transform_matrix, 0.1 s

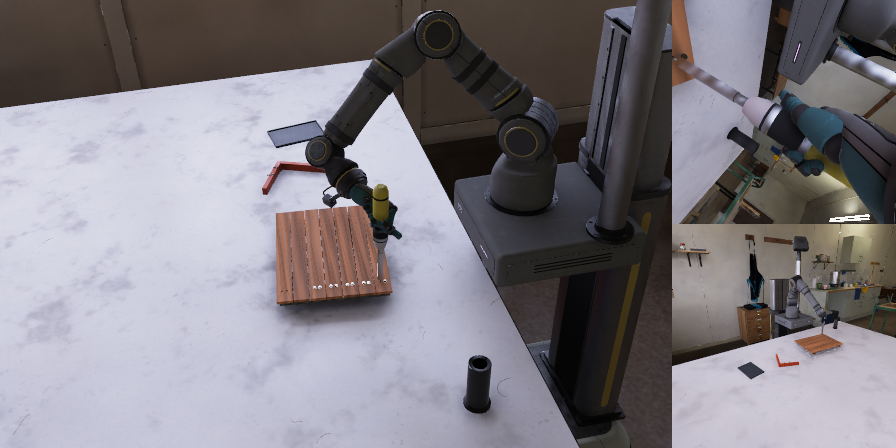R 391 130 938, 18 89 -42, -98 16 -8, 0, tips 57 80 65, 17 26 62, 4 23 52. Base. Camera 614 1220 1802, -10 -80 -59, -98 17 -6
matrix: 0.009 -0.983 0.181 0.391 -0.423 0.160 0.892 0.130 -0.906 -0.085 -0.415 0.938; gripper: 0.000; thumb: 0.057 0.080 0.065; index: 0.017 0.026 0.062; middle: 0.004 0.023 0.052
base: 0.000 0.000 0.000

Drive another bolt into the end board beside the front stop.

matrix: -0.015 -0.985 0.171 0.396 -0.398 0.163 0.903 0.125 -0.917 -0.055 -0.394 0.939; thumb: 0.054 0.080 0.067; index: 0.018 0.025 0.057; middle: 0.004 0.027 0.049
